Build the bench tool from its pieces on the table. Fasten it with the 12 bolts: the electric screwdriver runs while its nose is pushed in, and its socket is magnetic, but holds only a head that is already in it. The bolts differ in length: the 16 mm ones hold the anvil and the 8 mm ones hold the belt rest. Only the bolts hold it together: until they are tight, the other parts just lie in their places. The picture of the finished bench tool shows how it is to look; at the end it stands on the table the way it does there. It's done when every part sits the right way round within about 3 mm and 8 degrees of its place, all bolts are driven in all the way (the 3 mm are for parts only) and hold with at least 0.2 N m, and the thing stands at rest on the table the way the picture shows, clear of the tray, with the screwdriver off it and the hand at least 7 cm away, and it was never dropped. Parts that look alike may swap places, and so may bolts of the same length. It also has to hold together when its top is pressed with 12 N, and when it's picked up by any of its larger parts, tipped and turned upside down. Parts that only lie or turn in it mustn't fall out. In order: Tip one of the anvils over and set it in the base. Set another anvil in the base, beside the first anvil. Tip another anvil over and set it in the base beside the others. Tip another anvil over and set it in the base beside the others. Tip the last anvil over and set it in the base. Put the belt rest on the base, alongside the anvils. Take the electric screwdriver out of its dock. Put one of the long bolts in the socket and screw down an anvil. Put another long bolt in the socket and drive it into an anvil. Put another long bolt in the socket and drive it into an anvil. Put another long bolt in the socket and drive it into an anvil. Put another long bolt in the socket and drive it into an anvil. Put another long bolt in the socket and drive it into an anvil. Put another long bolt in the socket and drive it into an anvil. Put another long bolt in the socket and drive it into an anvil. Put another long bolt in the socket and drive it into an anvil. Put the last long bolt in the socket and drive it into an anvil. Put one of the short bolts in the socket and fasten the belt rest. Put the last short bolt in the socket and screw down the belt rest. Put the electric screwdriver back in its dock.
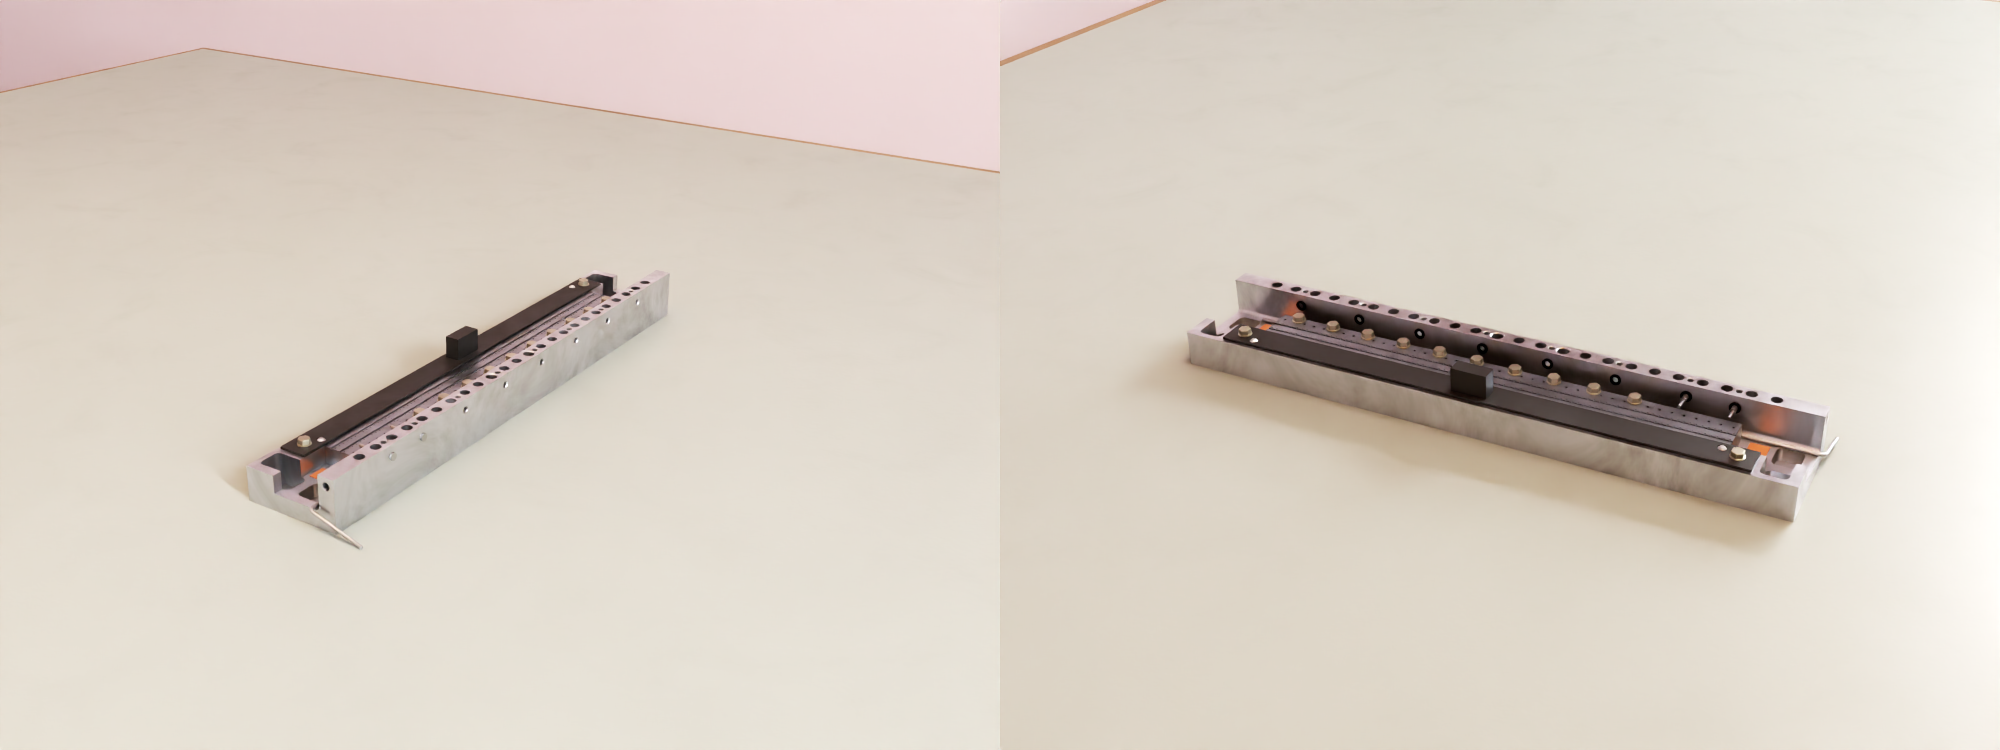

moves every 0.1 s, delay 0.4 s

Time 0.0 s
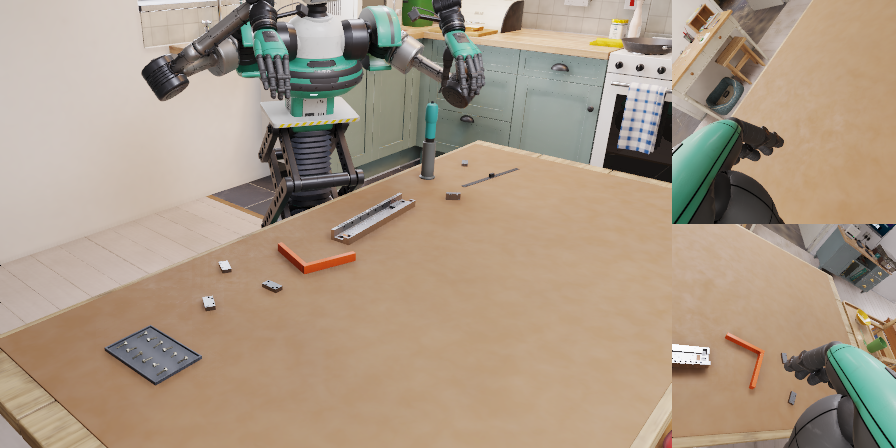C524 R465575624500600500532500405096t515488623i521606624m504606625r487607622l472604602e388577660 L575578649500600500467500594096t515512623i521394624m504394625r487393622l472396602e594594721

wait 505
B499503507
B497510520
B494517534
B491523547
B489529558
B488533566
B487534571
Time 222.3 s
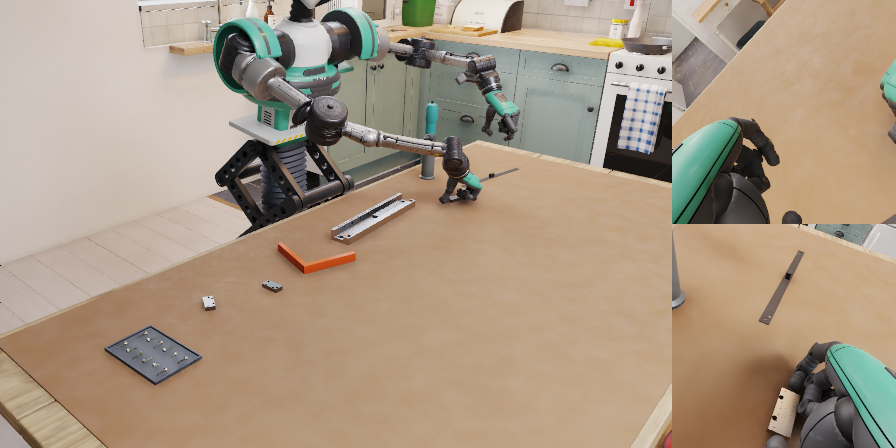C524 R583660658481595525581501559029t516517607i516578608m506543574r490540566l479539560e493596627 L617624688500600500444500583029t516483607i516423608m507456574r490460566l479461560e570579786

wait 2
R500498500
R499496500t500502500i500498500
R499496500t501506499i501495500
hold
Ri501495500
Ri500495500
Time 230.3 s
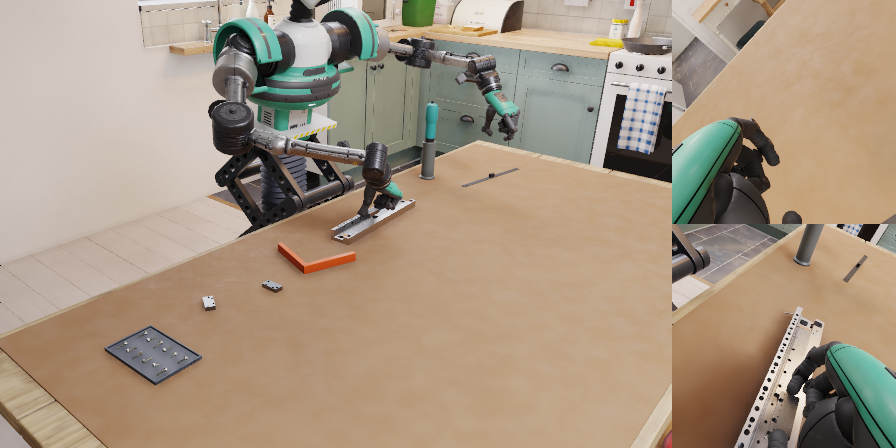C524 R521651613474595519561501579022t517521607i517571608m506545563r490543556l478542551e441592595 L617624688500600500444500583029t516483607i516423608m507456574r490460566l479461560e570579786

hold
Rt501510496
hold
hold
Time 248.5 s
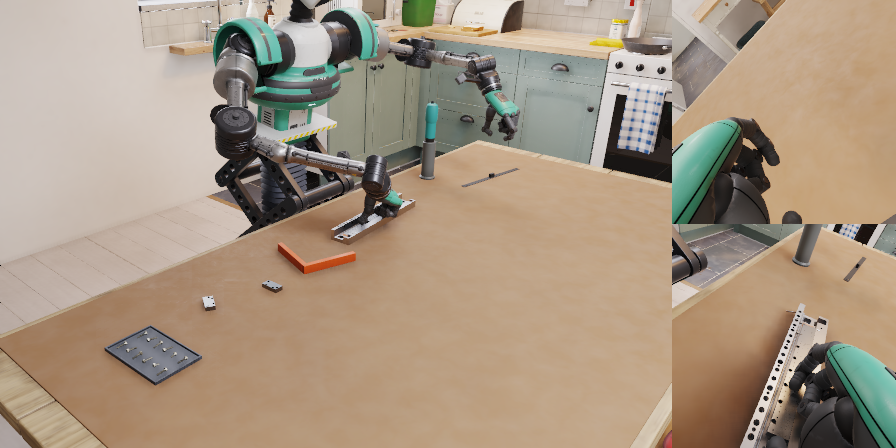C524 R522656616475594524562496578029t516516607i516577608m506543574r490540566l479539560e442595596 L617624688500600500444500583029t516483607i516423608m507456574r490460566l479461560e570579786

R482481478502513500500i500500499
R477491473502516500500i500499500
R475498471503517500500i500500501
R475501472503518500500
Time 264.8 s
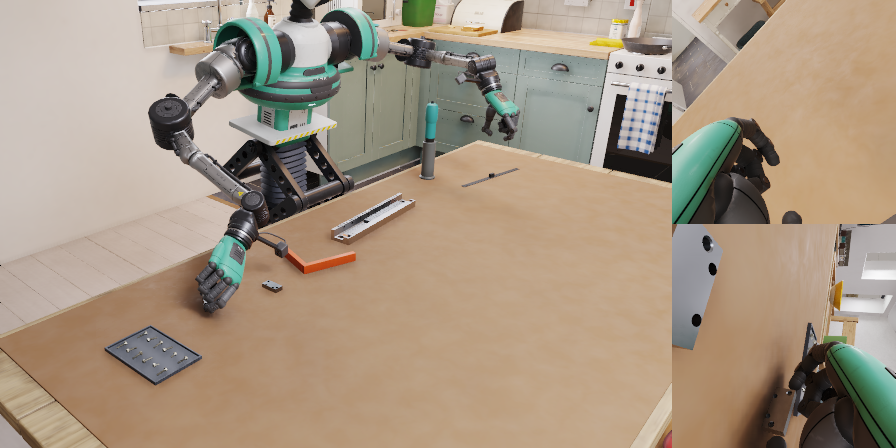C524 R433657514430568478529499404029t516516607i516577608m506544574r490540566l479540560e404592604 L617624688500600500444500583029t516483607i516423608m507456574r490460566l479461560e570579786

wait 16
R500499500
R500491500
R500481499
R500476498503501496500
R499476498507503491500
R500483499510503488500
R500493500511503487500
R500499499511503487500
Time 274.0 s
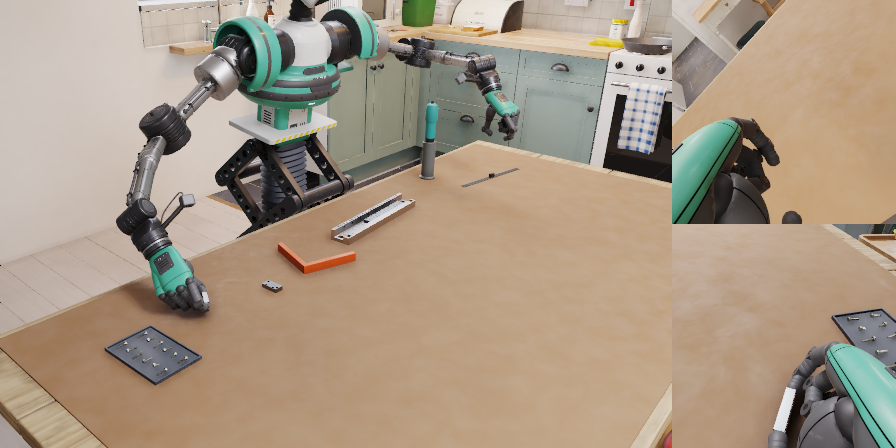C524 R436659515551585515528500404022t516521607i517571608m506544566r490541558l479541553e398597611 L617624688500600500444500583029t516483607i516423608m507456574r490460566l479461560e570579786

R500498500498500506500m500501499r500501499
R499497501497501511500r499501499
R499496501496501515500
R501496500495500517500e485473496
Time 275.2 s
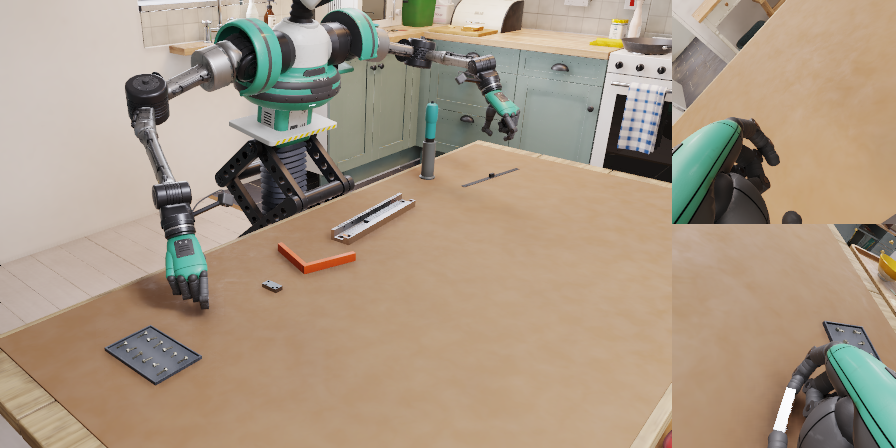C524 R434658515505600501528500404022t517521607i517571608m506545563r489543556l478542551e391576607 L617624688500600500444500583029t516483607i516423608m507456574r490460566l479461560e570579786

R500502500495501518500
R502500499495500518500
R501501500495500518500
R501501500495500518500
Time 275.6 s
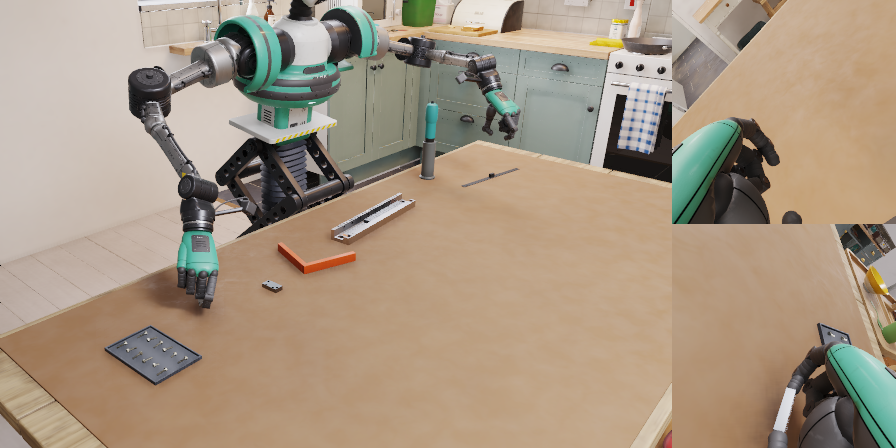C524 R433658515479598494527500404022t517521607i517571608m506545563r489543556l478542551e393578606 L617624688500600500444500583029t516483607i516423608m507456574r490460566l479461560e570578786

R501501501495500518500
R501502501495500518500
R501502500495500518500
R501501499496500515500
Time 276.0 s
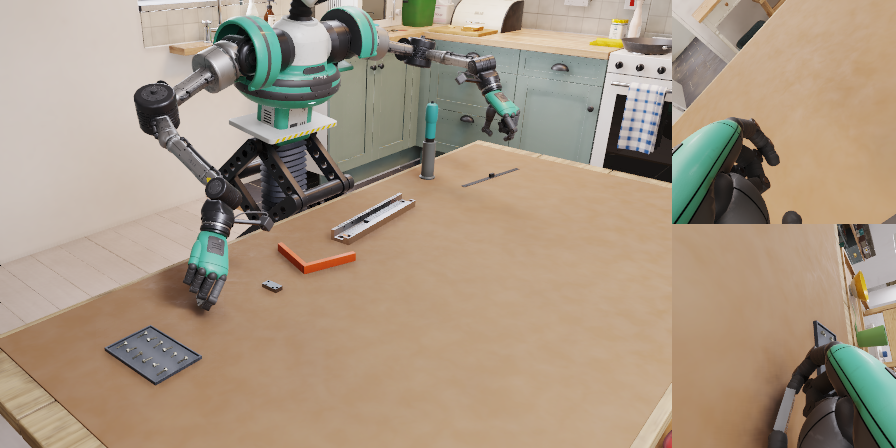C524 R433658514451586486527500404022t516521607i517571608m506545563r489543556l478542551e397586606 L617624688500600500444500583029t516483607i516423608m507456574r490460566l479461560e570578786

R501501500497500511500
R500501500498499507500
hold
hold
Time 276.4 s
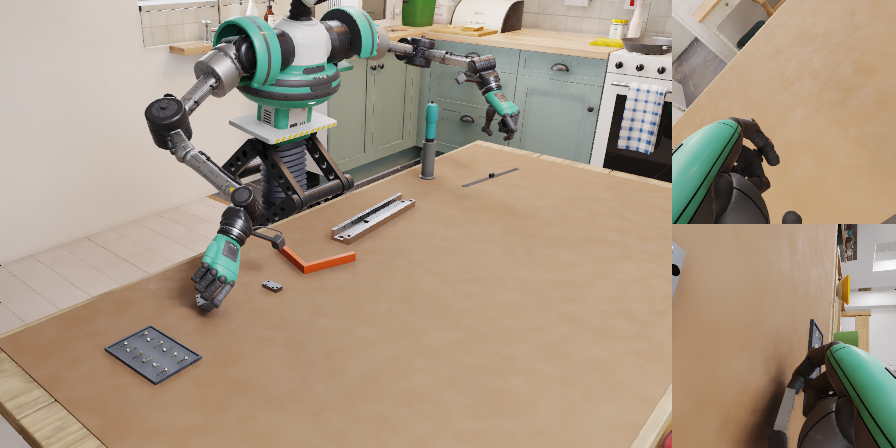C524 R433658514434572481527500404022t516521607i517571608m506545563r489543556l478542551e403594606 L617624688500600500444500583029t516483607i516423608m507456574r490460566l479461560e570578786

hold
hold
hold
hold
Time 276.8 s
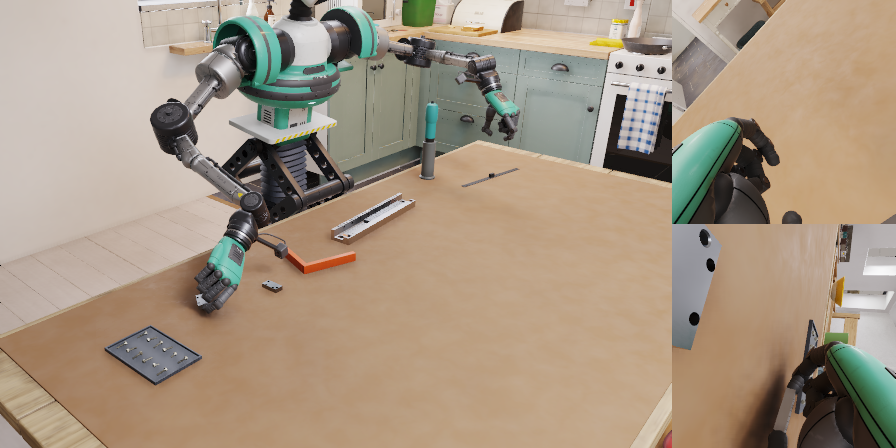C524 R432658514429568480528500404022t517521607i517571608m506545563r489543556l478542551e405595606 L617624688500600500444500583029t516483607i516423608m507456574r490460566l479461560e570578786

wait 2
R500501501
R500502501
R500503500
R500502499
R500502500t501509497
R500502501
R500503501
R500504501
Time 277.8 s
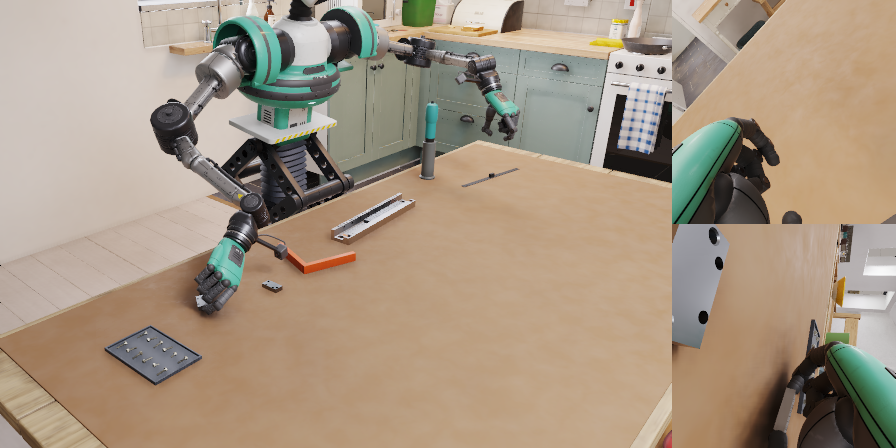C524 R432659514429568480527500404022t517521607i517571608m506545563r489543556l478542551e405596606 L617624688500600500444500583029t516483607i516423608m507456574r490460566l479461560e570578786

R500499500
hold
hold
hold
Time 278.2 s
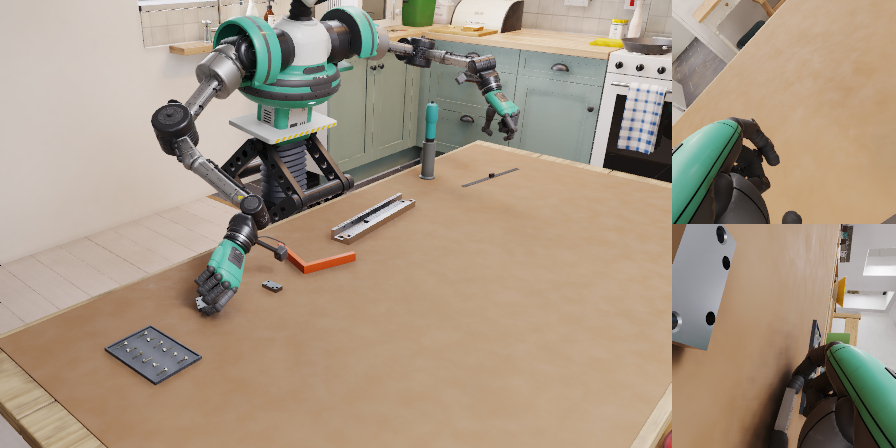C524 R432659514429568479528500404022t516522606i517571608m506545563r489543556l478542551e405596606 L617624688500600500444500583029t516483607i516423608m507456574r490460566l479461560e570578786

hold
hold
hold
hold
hold
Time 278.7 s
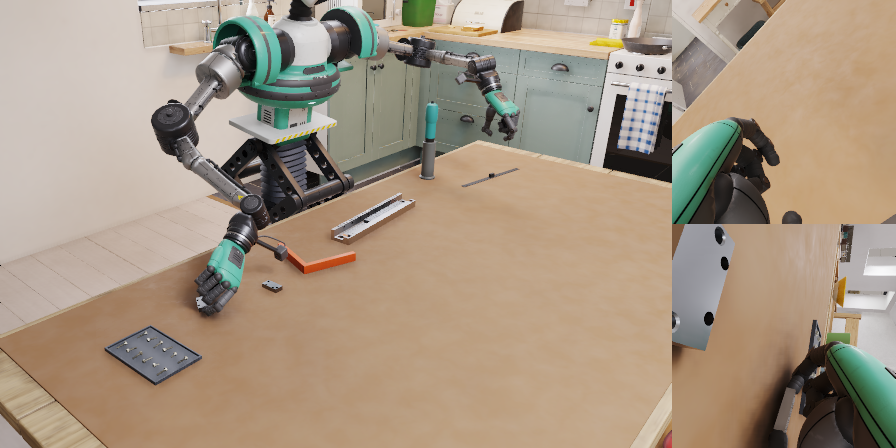C524 R432659514429568480528500404022t517522607i517571608m506545563r489543556l478542551e405596606 L617624688500600500444500583029t516483607i516423608m507456574r490460566l479461560e570578786

hold
Rt501505499i501495499
Rt500501500i500499500
Rt500499500i500501500
Rt500498500i500501500
Rt500497500i500502500
Rt499497500i500502499
Rt497496500i499504499
Rt499497500m500500501r500500501l500500501
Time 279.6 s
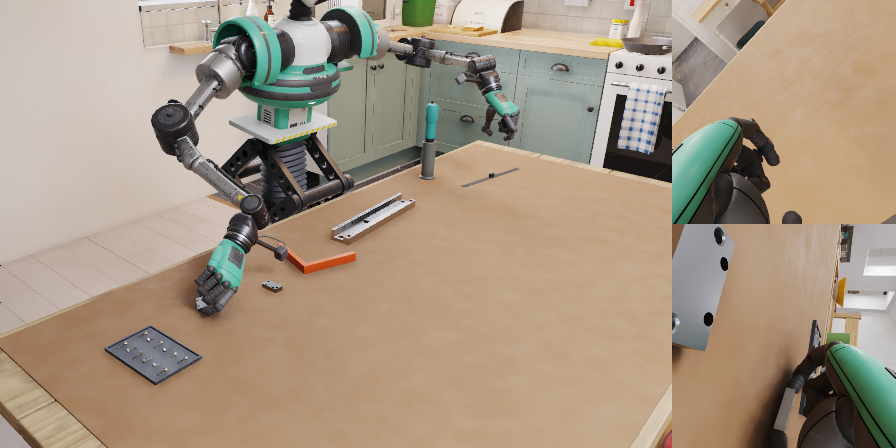C524 R432659514429568480528500404024t517520607i517573608m506545563r489543556l478542551e405596606 L617624688500600500444500583029t516483607i516423608m507456574r490460566l479461560e570578786

Rt501499500m500499505r500500503l501498503
Rm500498507r501497505l501498505
Rm500498508r500498506l500499503
R500500501m500500505r500500504
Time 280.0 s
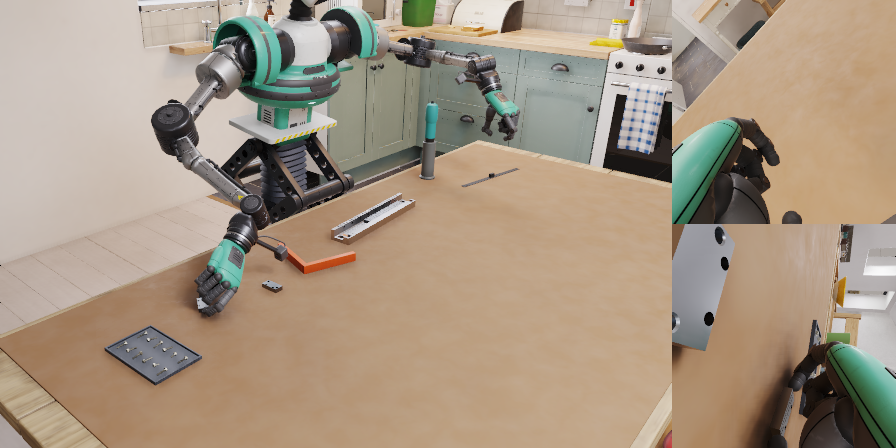C524 R432659514430568480528500404030t515516607i516577607m506545563r490542556l478542551e405596606 L617624688500600500444500583029t516483607i516423608m507456574r490460566l479461560e570578786

Rm500500503r500501503l500500502
Rr500500502
hold
Rl500500501
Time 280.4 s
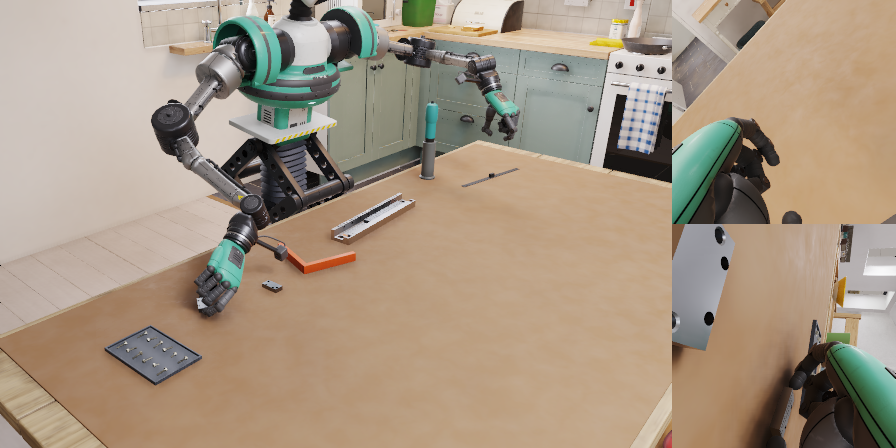C524 R432659514429568480528500404029t516516607i516578607m506543572r490540562l478540555e405596606 L617624688500600500444500583029t516483607i516423608m507456574r490460566l479461560e570578786

hold
hold
Rl501499501
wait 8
Rt500499500
hold
hold
hold
hold
hold
R499495500
R500484501t501500500
R500475500501501498500r500500501
R500471499505502494500m500500501l500500501
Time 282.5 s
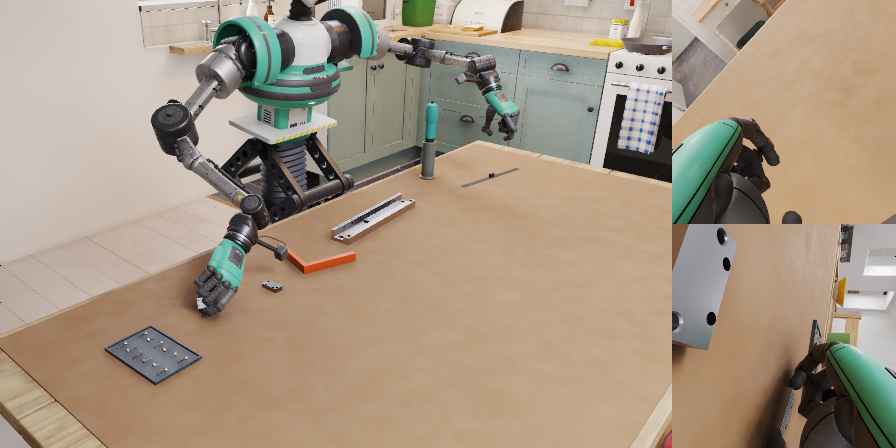C524 R432659514429568480528500404029t516516607i516578607m506543573r490540565l479539559e405596606 L617624688500600500444500583029t516483607i516423608m507456574r490460566l479461560e570578786

R499476499508504491500r500500501
R499487499510505489500t499500500
R499496499512505487500
R499500498512504486500m500500501
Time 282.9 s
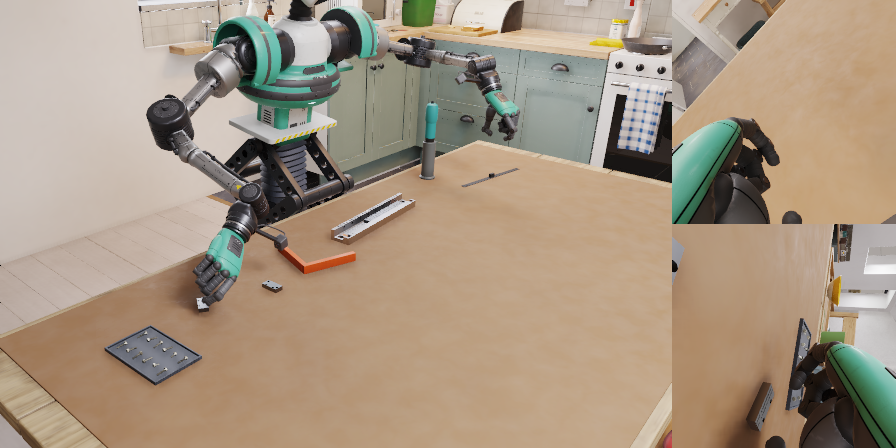C524 R432650514432571483526501404029t517516607i516578607m506543573r490540565l479539559e402591605 L617624688500600500444500583029t516483607i516423608m507456574r490460566l479461560e570578786

R499502498511504486500
R499502499510504485500
R500502499509504484500
R499503499507503484500
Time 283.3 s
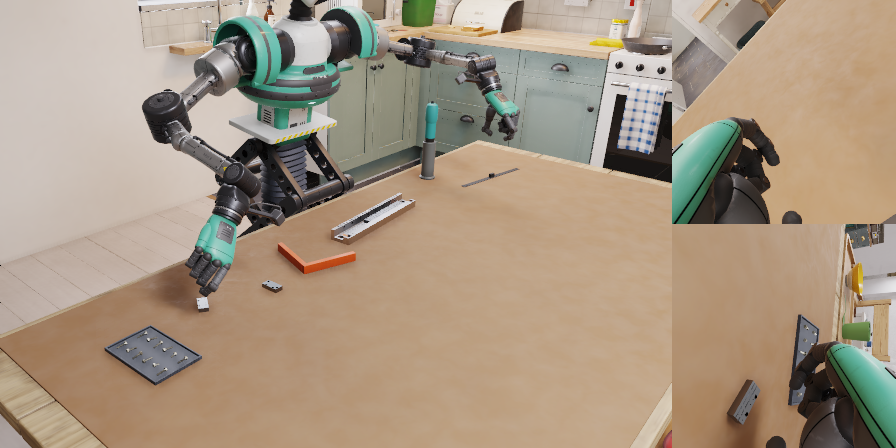C524 R433648514448585502521515403029t516516607i516578607m506543574r490540566l479539559e402588604 L617624688500600500444500583029t516483607i516423608m507456574r490460566l479461560e570578786

R499503499505502483500
R498503500503502482500
R498503501501502482500
R498503501499501482500
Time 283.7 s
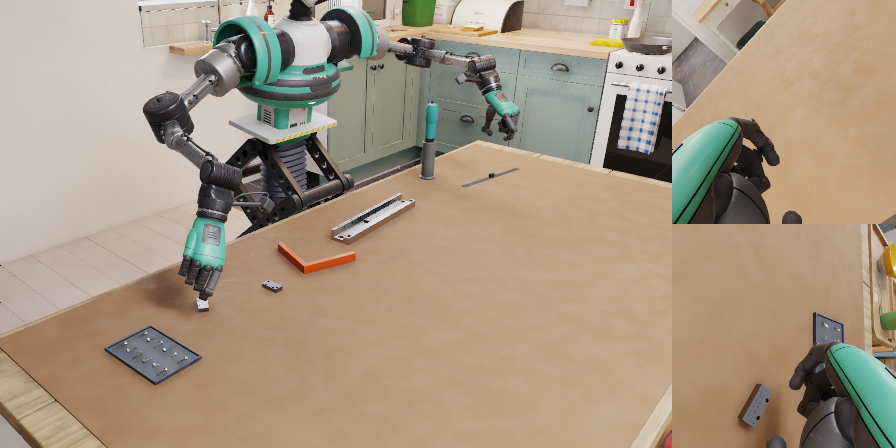C524 R433650514467593514520522405029t516516607i516578607m506543574r490540566l479539559e403588604 L617624688500600500444500583029t516483607i516423608m507456574r490460566l479461560e570578786

R499504501497500482500
R499504501496500482500e488506512
R498504501496501482500
R498503501496501483500
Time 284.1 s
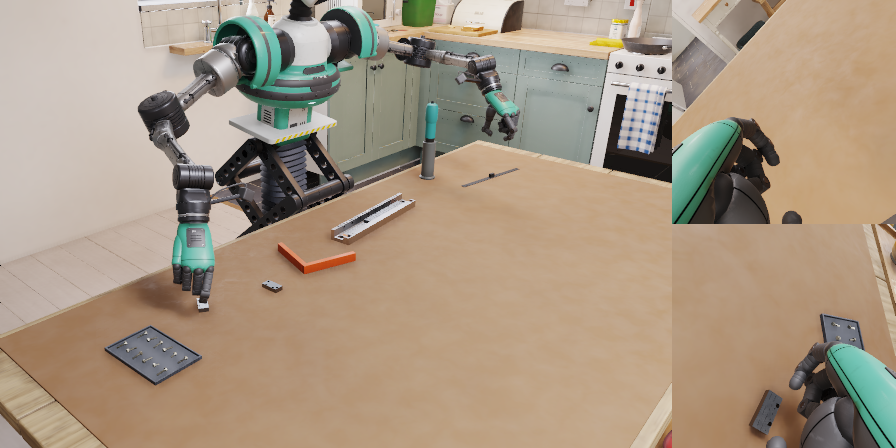C524 R434651515493598517524518405029t516516607i516578607m506543575r490540566l479539559e398588606 L617624688500600500444500583029t516483607i516423608m507456574r490460566l479461560e570578786

R498504501497500485500
R499503500497500488500
R499502500498501492500
hold
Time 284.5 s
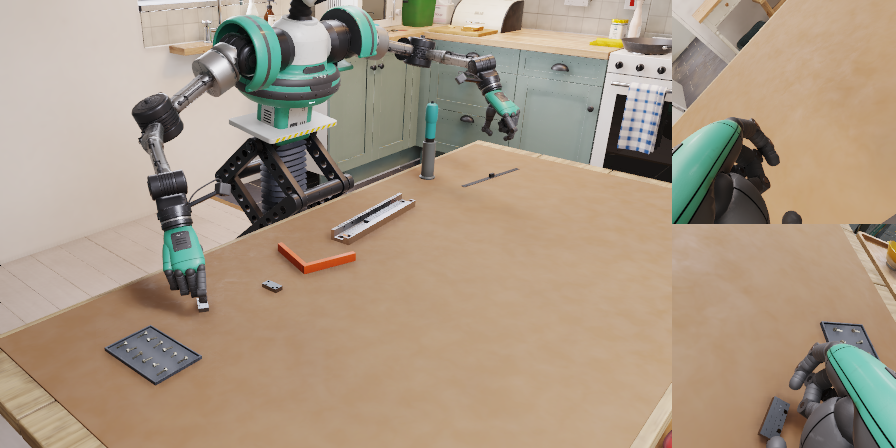C524 R434653515519598511527506404029t516516607i516578607m506543575r490540566l479539559e394593612 L617624688500600500444500583029t516483607i516423608m507456574r490460566l479461560e570578786

hold
hold
hold
hold
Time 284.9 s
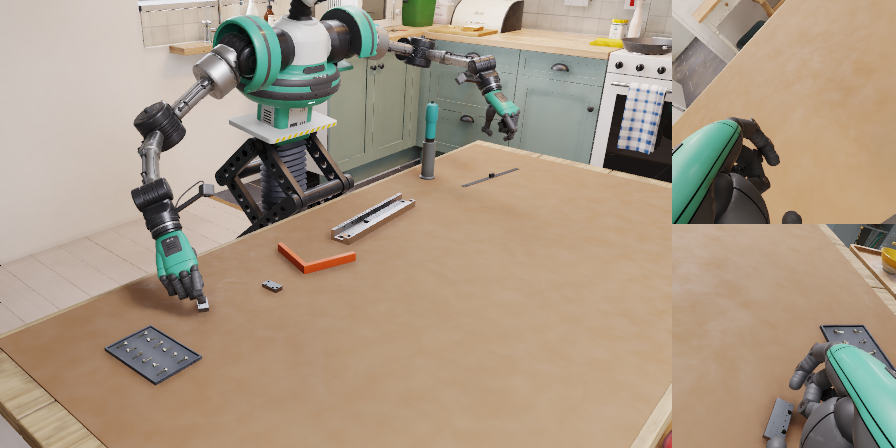C524 R434654515531595508526500404029t516516607i516578607m506543575r490540566l479539559e394597615 L617624688500600500444500583029t516483607i516423608m507456574r490460566l479461560e570578786

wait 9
R500500500
R500502500
R500504500
R501505499
R501505499500501500500
R500504499
R499504499
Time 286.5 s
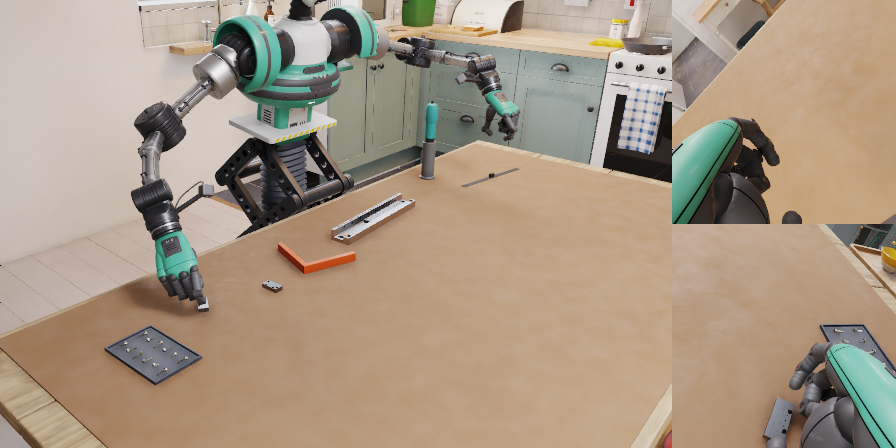C524 R434655515531595509526500404029t516516607i516578607m506543575r490540566l479539559e394597615 L617624688500600500444500583029t516483607i516423608m507456574r490460566l479461560e570578786

R500504500
R500505500
R500504500
R500503500
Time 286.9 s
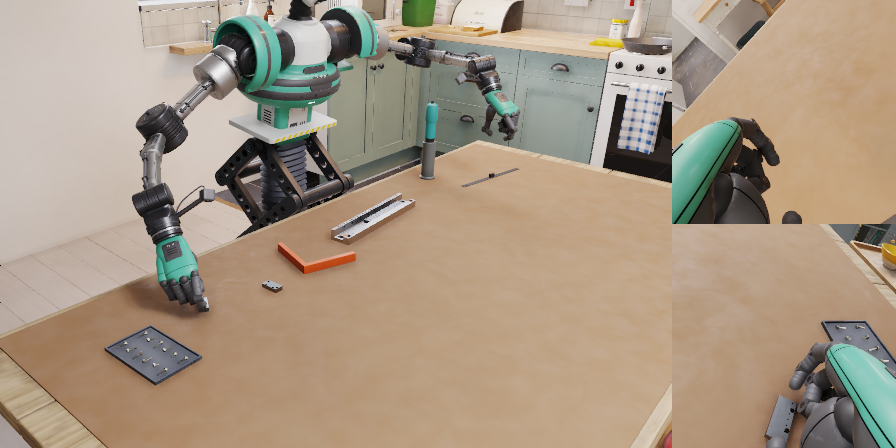C524 R434657514531595508526500403029t516516607i516578607m506543575r490540566l479539559e396598614 L617624688500600500444500583029t516483607i516423608m507456574r490460566l479461560e570578786

R500503500
R500504500
R500504500
R500503500
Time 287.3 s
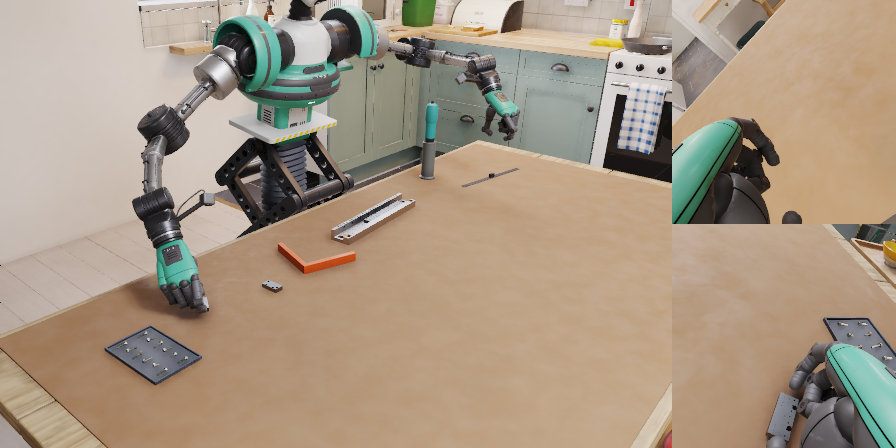C524 R434659514531595508526500403029t516516607i516578607m506543575r490540566l479539559e396599614 L617624688500600500444500583029t516483607i516423608m507456574r490460566l479461560e570578786

R500503500
R500503500
R500500500
hold
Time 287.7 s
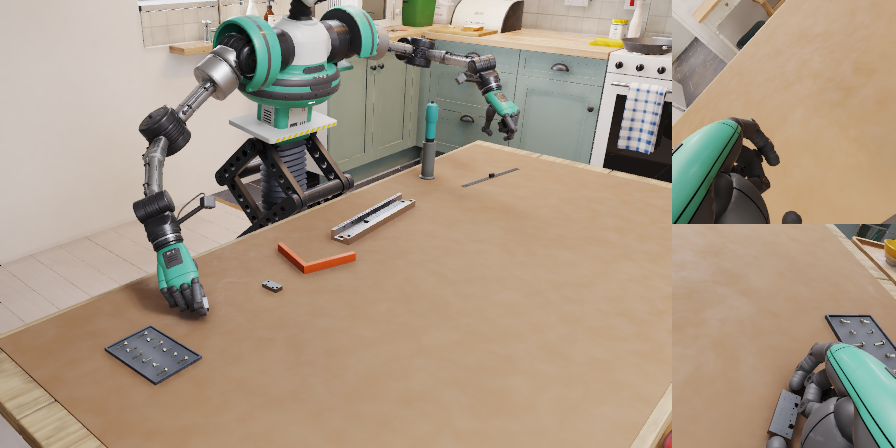C524 R434660514531595508526500403029t516516607i516578607m506543575r490540566l479539559e397600614 L617624688500600500444500583029t516483607i516423608m507456574r490460566l479461560e570578786

hold
hold
hold
hold
hold
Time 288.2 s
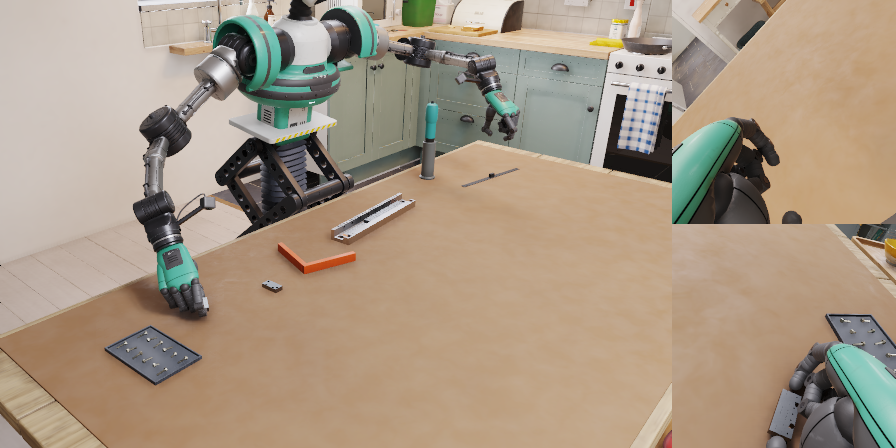C524 R434660514531595508526500403029t516517607i516578607m506543575r490540566l479539559e397600614 L617624688500600500444500583029t516483607i516423608m507456574r490460566l479461560e570578786

Rt500501500
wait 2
R500498500
R500496500
R500496500t501506499i501495500
hold
Rt501504500i501495500
Rt500497500i501495500
Rt500498500i500499500
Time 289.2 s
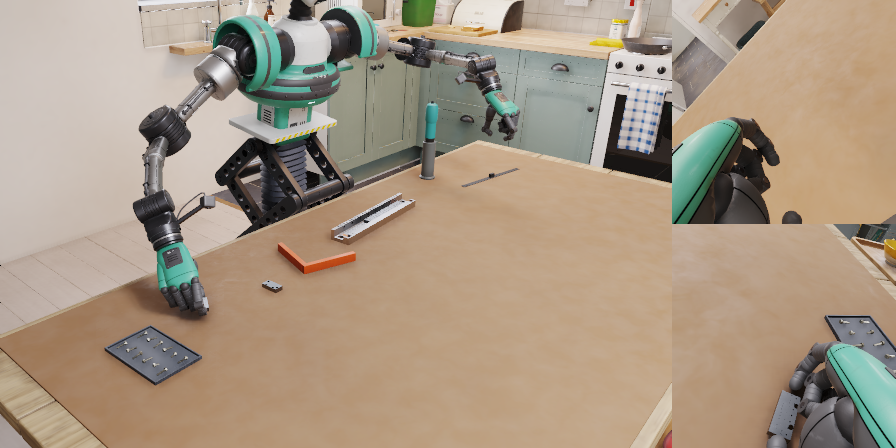C524 R434659514531595508526500403026t516518607i516576607m506543575r490540566l479539559e397599614 L617624688500600500444500583029t516483607i516423608m507456574r490460566l479461560e570578786

Rt500501499i500497499m500500498r500500499l500500499
Rm500500497r500500497l500500498
Rt500504499i500497499m500500497l500500497
Rt500505499i501495499m500500497r500500497
